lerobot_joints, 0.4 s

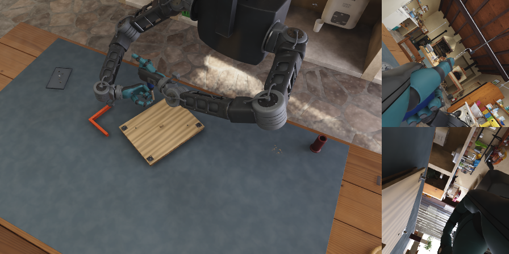R joints 30 50 -45 88 -44 101 0, 388 -170 127, -1 98 -21, -100 0 5, 0, tips 18 39 106, 19 52 108, 7 43 67, -10 42 60. L joints 93 19 -111 105 55 28 121, 333 -210 342, -74 -67 6, -67 74 -3, 0, tips 65 -96 79, 22 -34 69, 5 -35 71, -11 -32 69. Torso joints 312. Base. Camera 940 442 1172, -44 -32 -84, -58 81 0
{"right_j1.pos": 29.8, "right_j2.pos": 50.2, "right_j3.pos": -44.7, "right_j4.pos": 88.3, "right_j5.pos": -43.8, "right_j6.pos": 100.6, "right_j7.pos": 0.5, "right_grip.pos": 0, "right_thumb_x.pos": 17.6, "right_thumb_y.pos": 39.2, "right_thumb_z.pos": 106.1, "right_index_x.pos": 19.1, "right_index_y.pos": 52.1, "right_index_z.pos": 107.8, "right_middle_x.pos": 6.9, "right_middle_y.pos": 43.4, "right_middle_z.pos": 67.4, "right_ring_x.pos": -10.2, "right_ring_y.pos": 41.7, "right_ring_z.pos": 59.6, "left_j1.pos": 92.9, "left_j2.pos": 18.6, "left_j3.pos": -110.5, "left_j4.pos": 105.2, "left_j5.pos": 55.1, "left_j6.pos": 27.8, "left_j7.pos": 121.1, "left_grip.pos": 0, "left_thumb_x.pos": 64.6, "left_thumb_y.pos": -96.0, "left_thumb_z.pos": 79.4, "left_index_x.pos": 21.7, "left_index_y.pos": -34.5, "left_index_z.pos": 69.5, "left_middle_x.pos": 4.7, "left_middle_y.pos": -34.6, "left_middle_z.pos": 71.1, "left_ring_x.pos": -10.8, "left_ring_y.pos": -32.2, "left_ring_z.pos": 68.8, "t1.pos": 311.7, "forward.pos": 0.0, "left.pos": 0.0, "turn_left.pos": 0.0}

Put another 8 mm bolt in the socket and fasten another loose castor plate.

{"right_j1.pos": 29.8, "right_j2.pos": 50.2, "right_j3.pos": -44.7, "right_j4.pos": 88.3, "right_j5.pos": -43.8, "right_j6.pos": 100.7, "right_j7.pos": 0.5, "right_grip.pos": 0, "right_thumb_x.pos": 18.1, "right_thumb_y.pos": 41.2, "right_thumb_z.pos": 105.1, "right_index_x.pos": 19.7, "right_index_y.pos": 49.5, "right_index_z.pos": 105.8, "right_middle_x.pos": 6.9, "right_middle_y.pos": 43.5, "right_middle_z.pos": 67.3, "right_ring_x.pos": -10.2, "right_ring_y.pos": 40.9, "right_ring_z.pos": 59.7, "left_j1.pos": 93.8, "left_j2.pos": 17.1, "left_j3.pos": -111.3, "left_j4.pos": 102.5, "left_j5.pos": 54.2, "left_j6.pos": 29.2, "left_j7.pos": 123.0, "left_grip.pos": 0, "left_thumb_x.pos": 64.5, "left_thumb_y.pos": -96.1, "left_thumb_z.pos": 79.3, "left_index_x.pos": 21.7, "left_index_y.pos": -36.0, "left_index_z.pos": 65.5, "left_middle_x.pos": 4.9, "left_middle_y.pos": -37.6, "left_middle_z.pos": 65.2, "left_ring_x.pos": -10.9, "left_ring_y.pos": -33.9, "left_ring_z.pos": 64.9, "t1.pos": 311.8, "forward.pos": 0.0, "left.pos": 0.0, "turn_left.pos": 0.0}
